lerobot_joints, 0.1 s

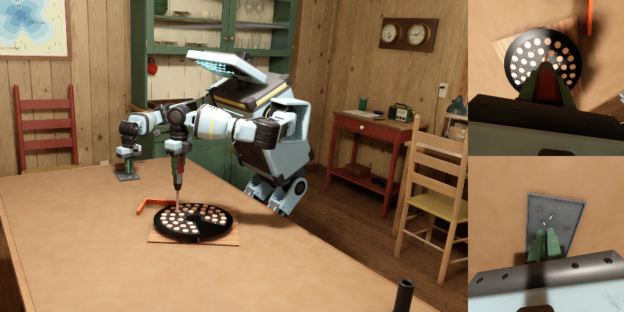R joints 91 46 -71 88 -108 89 -66, 552 -301 31, 0 0 -100, 97 26 0, 7. L joints 121 42 -85 89 -88 97 -13, 563 253 206, 0 0 -100, -86 -50 1, 32. Torso joints 390. Base. Camera 1220 1587 719, -54 -79 -29, -84 54 6
{"right_j1.pos": 91.3, "right_j2.pos": 45.9, "right_j3.pos": -70.9, "right_j4.pos": 87.9, "right_j5.pos": -108.3, "right_j6.pos": 88.9, "right_j7.pos": -65.9, "right_grip.pos": 6, "left_j1.pos": 120.6, "left_j2.pos": 42.2, "left_j3.pos": -84.5, "left_j4.pos": 88.7, "left_j5.pos": -88.2, "left_j6.pos": 97.0, "left_j7.pos": -13.4, "left_grip.pos": 29, "t1.pos": 389.7, "forward.pos": 0.0, "left.pos": 0.0, "turn_left.pos": 0.0}

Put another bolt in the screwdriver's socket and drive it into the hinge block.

{"right_j1.pos": 91.3, "right_j2.pos": 46.0, "right_j3.pos": -70.8, "right_j4.pos": 87.9, "right_j5.pos": -108.3, "right_j6.pos": 88.8, "right_j7.pos": -65.9, "right_grip.pos": 8, "left_j1.pos": 120.3, "left_j2.pos": 42.2, "left_j3.pos": -84.6, "left_j4.pos": 88.7, "left_j5.pos": -88.5, "left_j6.pos": 96.7, "left_j7.pos": -13.4, "left_grip.pos": 0, "t1.pos": 389.8, "forward.pos": 0.0, "left.pos": 0.0, "turn_left.pos": 0.0}
